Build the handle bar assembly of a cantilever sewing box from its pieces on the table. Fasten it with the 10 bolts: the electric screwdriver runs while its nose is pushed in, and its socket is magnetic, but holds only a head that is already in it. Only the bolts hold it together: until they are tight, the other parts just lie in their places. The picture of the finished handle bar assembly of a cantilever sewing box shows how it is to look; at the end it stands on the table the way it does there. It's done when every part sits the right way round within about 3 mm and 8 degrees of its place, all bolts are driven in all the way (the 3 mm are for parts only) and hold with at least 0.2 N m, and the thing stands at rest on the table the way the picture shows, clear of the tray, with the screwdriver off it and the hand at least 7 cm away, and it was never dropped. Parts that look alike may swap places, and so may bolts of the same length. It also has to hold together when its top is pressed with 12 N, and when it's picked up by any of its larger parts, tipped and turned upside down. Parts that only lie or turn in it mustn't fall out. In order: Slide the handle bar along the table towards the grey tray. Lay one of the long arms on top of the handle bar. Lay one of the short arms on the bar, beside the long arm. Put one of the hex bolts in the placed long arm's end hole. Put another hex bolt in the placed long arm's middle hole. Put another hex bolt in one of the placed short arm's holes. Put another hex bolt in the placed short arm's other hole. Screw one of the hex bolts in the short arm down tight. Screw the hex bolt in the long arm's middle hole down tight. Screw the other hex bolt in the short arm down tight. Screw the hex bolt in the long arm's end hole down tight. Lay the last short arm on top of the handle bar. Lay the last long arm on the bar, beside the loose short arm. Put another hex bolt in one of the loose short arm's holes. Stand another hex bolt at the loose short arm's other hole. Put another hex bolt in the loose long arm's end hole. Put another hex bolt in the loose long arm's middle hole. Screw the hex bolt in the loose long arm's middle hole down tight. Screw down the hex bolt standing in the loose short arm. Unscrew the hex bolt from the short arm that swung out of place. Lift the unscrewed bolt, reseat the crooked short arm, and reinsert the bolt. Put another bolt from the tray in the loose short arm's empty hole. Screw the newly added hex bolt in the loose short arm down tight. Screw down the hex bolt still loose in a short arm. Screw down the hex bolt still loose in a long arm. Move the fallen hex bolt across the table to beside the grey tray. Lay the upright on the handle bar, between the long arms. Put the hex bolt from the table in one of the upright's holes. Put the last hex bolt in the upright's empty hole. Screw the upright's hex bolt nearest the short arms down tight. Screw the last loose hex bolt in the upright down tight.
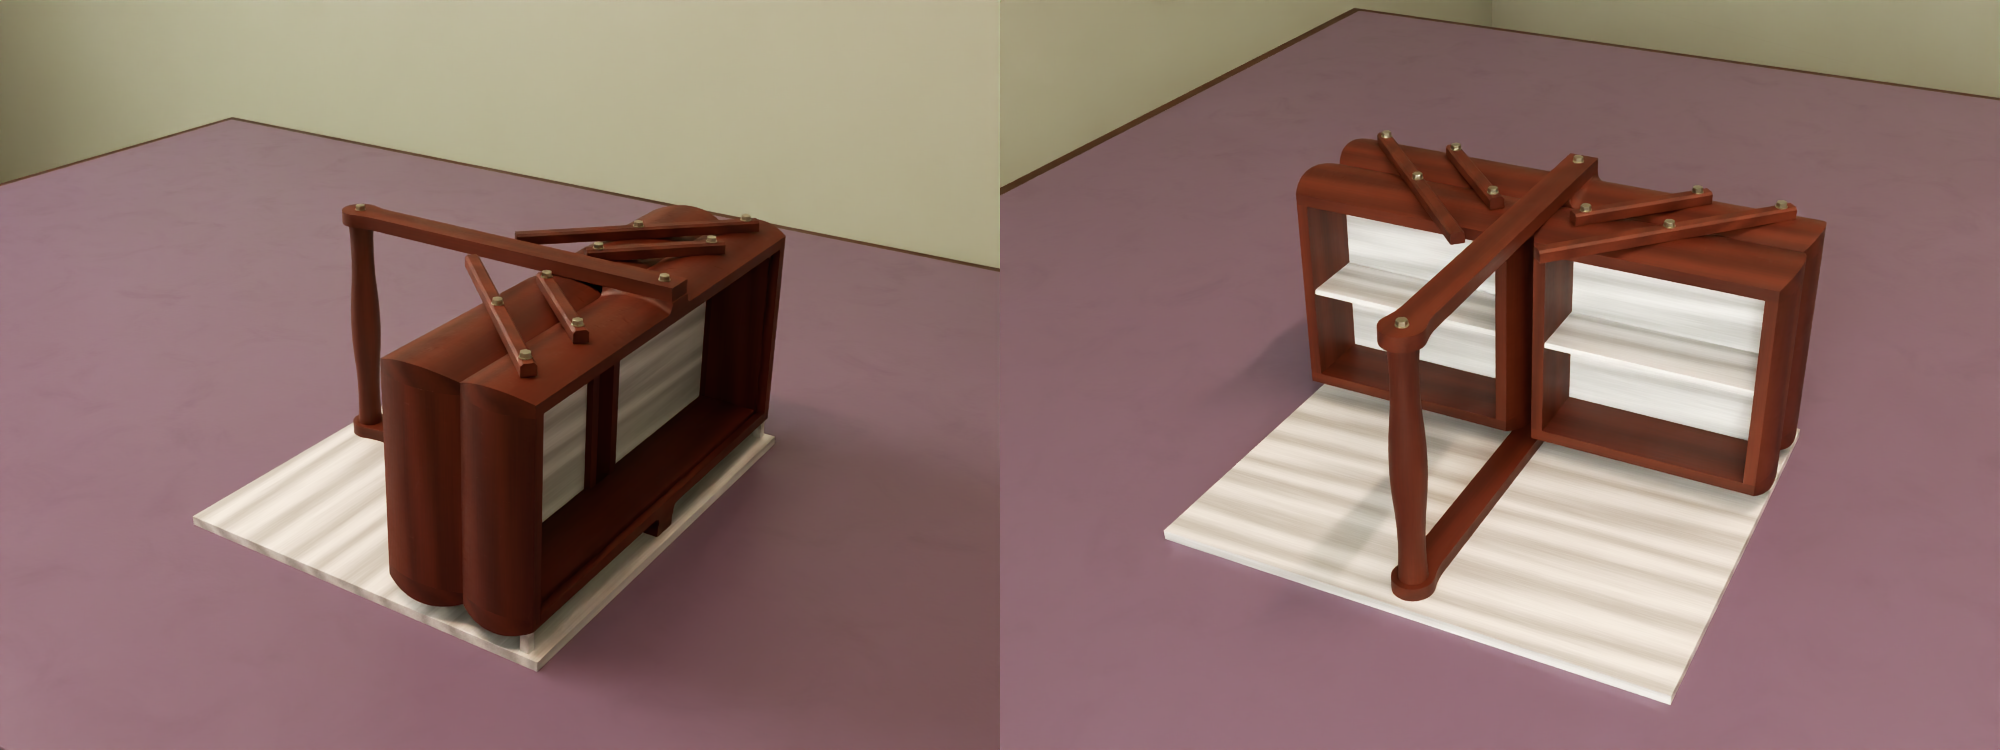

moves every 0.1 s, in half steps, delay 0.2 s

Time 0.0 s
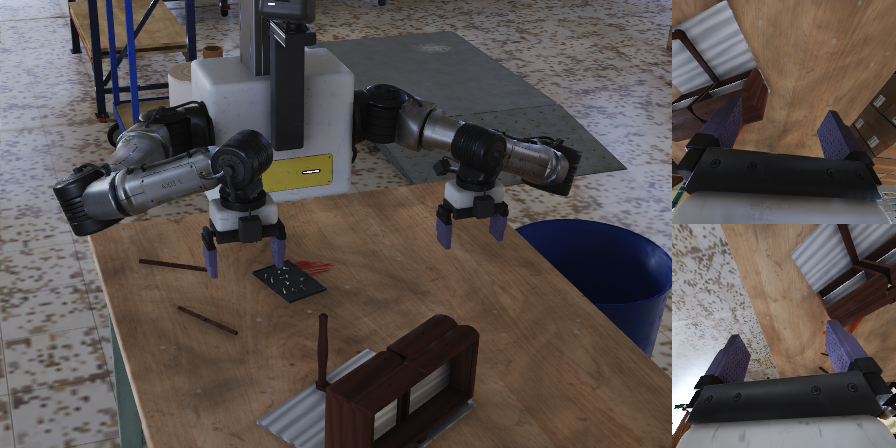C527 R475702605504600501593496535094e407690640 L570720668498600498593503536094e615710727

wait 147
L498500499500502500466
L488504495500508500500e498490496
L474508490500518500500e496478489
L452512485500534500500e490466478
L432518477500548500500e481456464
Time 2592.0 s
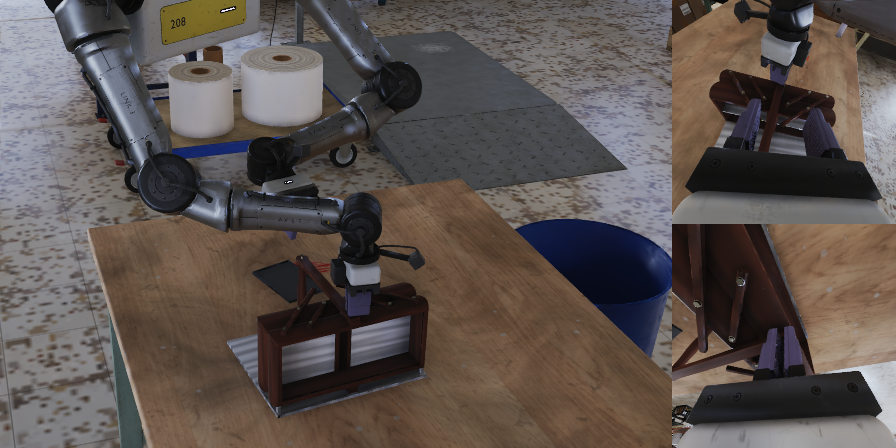C527 R518747643500600496524496403006e438688652 L495722678551537423417500444054e536684763

hold
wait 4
R498504499500498500500
R497504500500472500500
R497502503500438500500
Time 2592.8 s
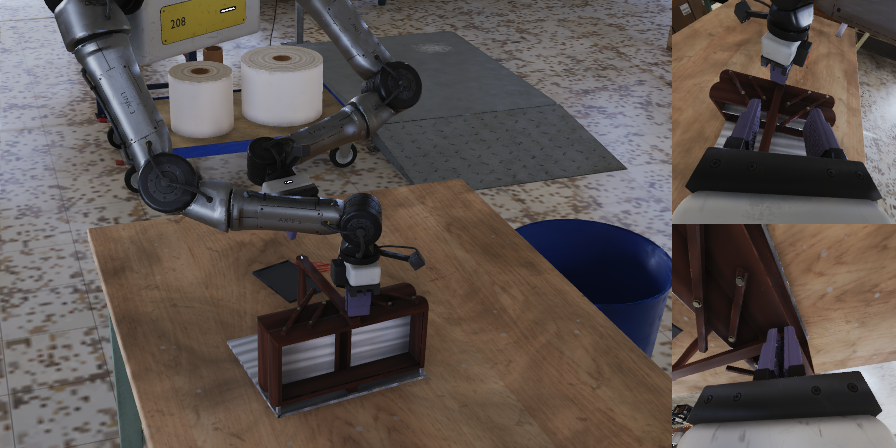C527 R518747643500600496525496403006e438688652 L495722678551537423417500444054e536684763

R496502505500422500500
R495504503500418500500
R495504503500416500500
R492504503500416500500
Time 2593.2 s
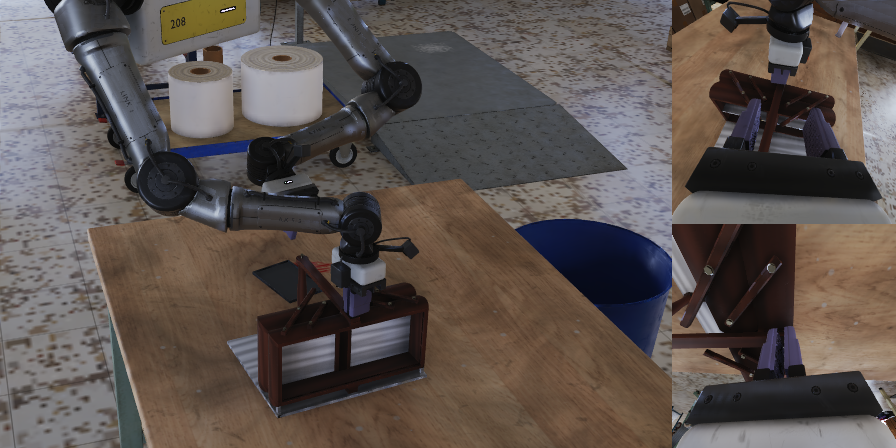C527 R519747644502600497570496429006e437686648 L495722678551537423417500444054e536684763

R493504502502416501500e497482473
R492504501502416501500
R492502501500416500500
R492502501500418500500
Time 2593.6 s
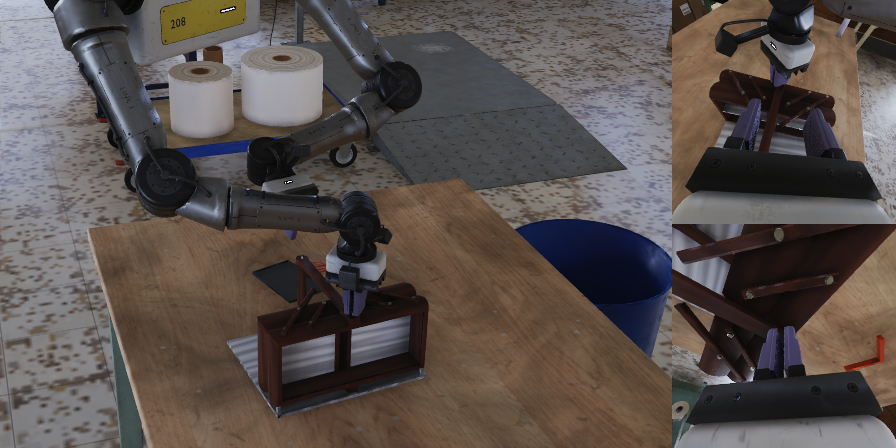C527 R518747646504600499600496491006e437683643 L496722678552537423417500444054e536684763

R494502498502444501500
R498502499502478501500
hold
hold
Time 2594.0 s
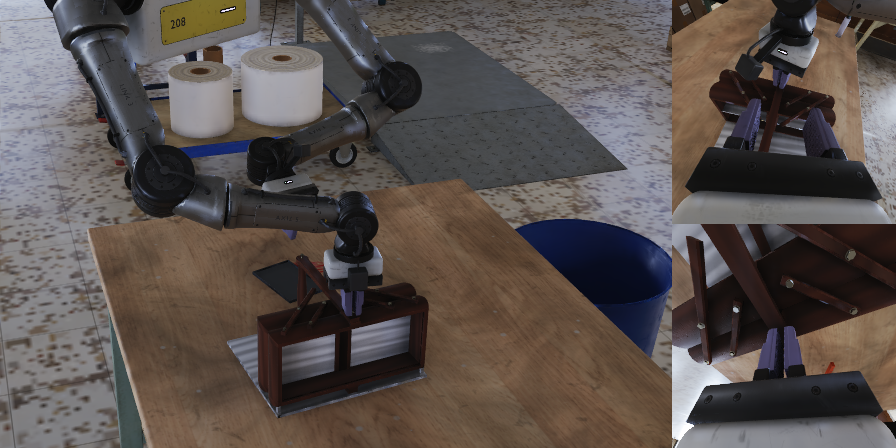C527 R518747646504600501597496524006e436681641 L495722678551537423417500444054e536684763

hold
R497502500500486500500
R497502500500452500500
R497502497500426500500e503480481
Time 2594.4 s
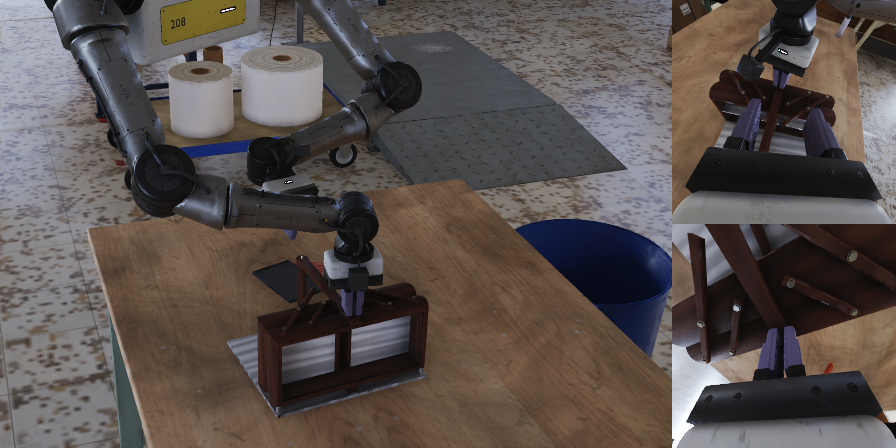C527 R518747646504600501596496528006e436681640 L496722678552537423417500444054e536684763

R495502496500418500500
R494502495500418500500
R494502495500418500500
R497502495500416500500
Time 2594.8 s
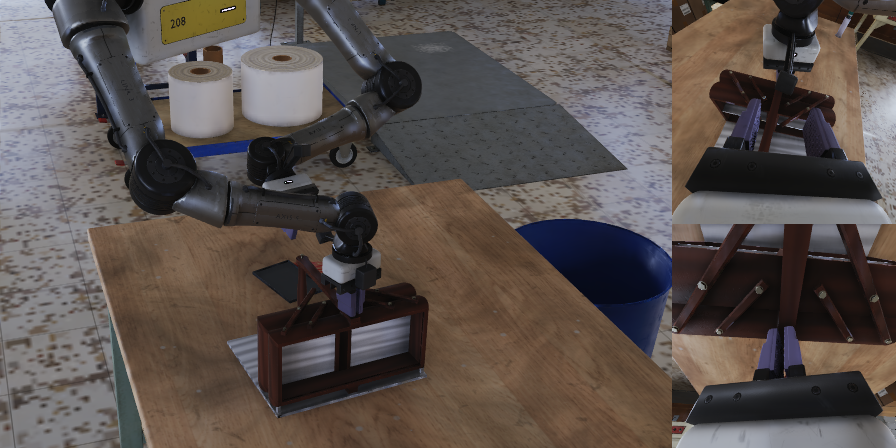C527 R517747647503600503558496581006e437677637 L496722678552537423417500444054e536684763

R497502495500418500500
R498502496500418500500e508478485
R498502496500416500500
R500502494500432500500
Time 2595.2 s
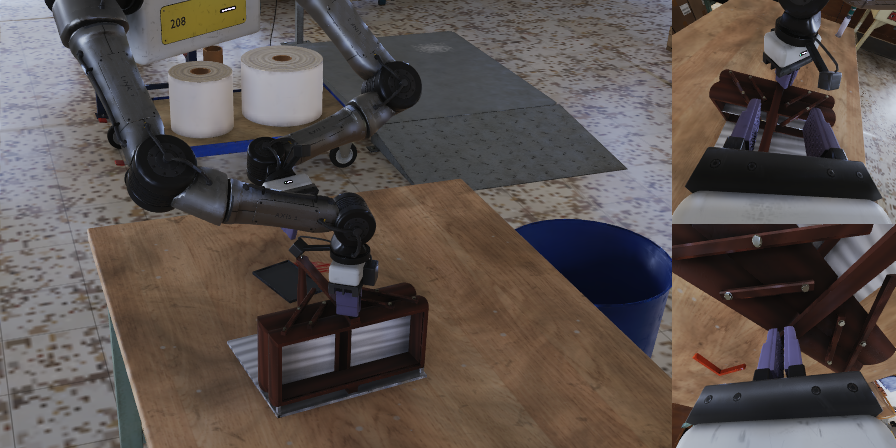C527 R515747646501600504499496600006e438673633 L496722678552537423417500444054e536684763

R500502497500466500500
hold
hold
hold
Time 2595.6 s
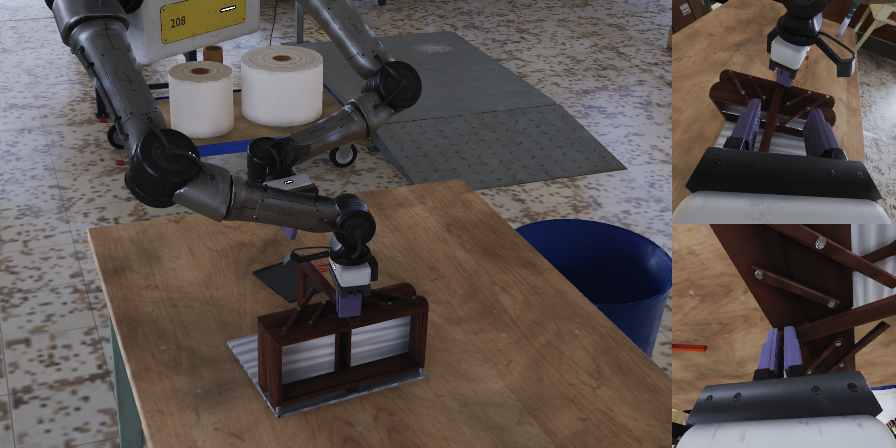C527 R515747646500600504476496597006e438671632 L495722678551537423417500444054e536684763

R500502500500498500500
R498502499500472500500
R500502497499440502500
R503502497499422502500
R503502497500418500500
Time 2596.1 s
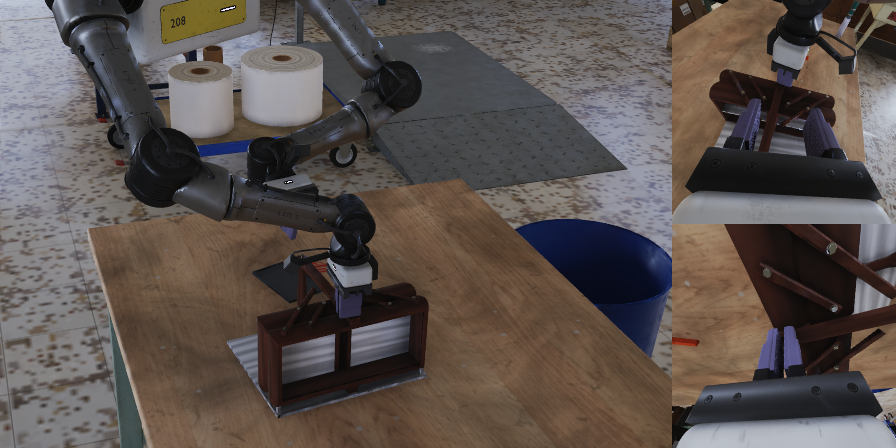C527 R515747646499600503448497585006e439670631 L495722678551537423417500444054e536684763

R503502497500418500500
R504502498500416500500e515482495
R506502500500416500500
R506502500500418500500
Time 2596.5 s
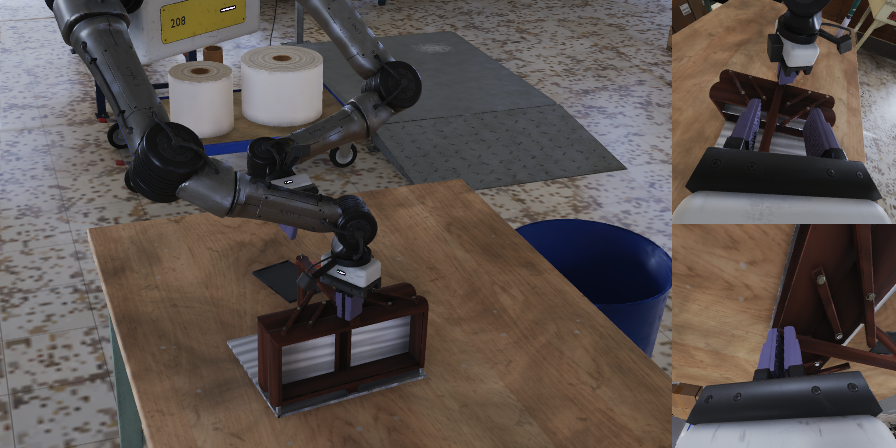C527 R514747645497600502411496546006e441667630 L495722678552537423417500444054e536684763

R504502501500418500500
R506504500500418500500
R504504501500444500500
hold
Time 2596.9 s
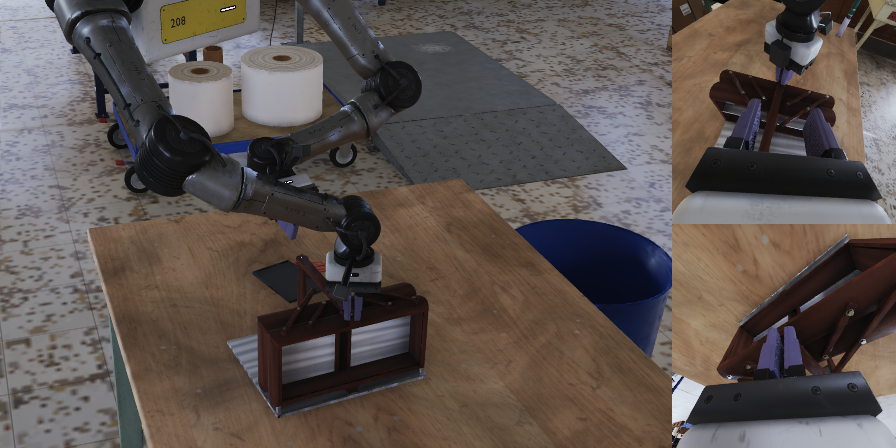C527 R515747643497600500401497486006e444664630 L495722678552537423417500444054e536684763

R499504502500496500500
hold
hold
hold
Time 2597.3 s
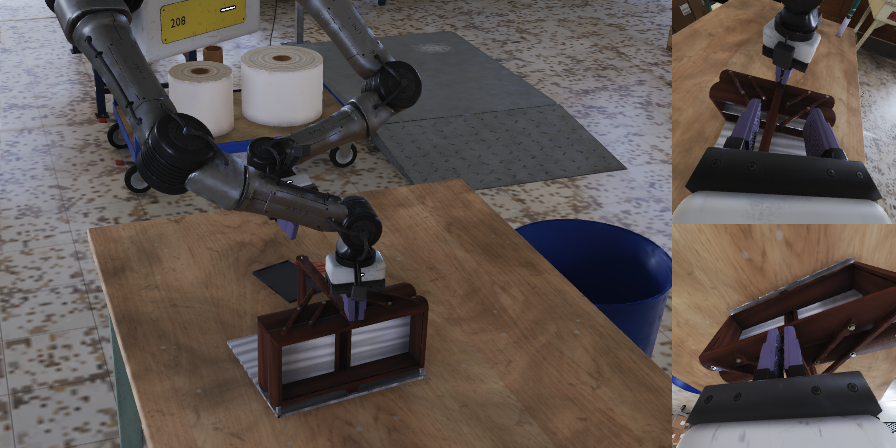C527 R515747643497600500403497476006e444664630 L496722678551537423417500444054e536684763

R499504502500488500500
R500504503500456500500
R503504503499430502500e514488499
R503504505499420502500
R503504505500418500500
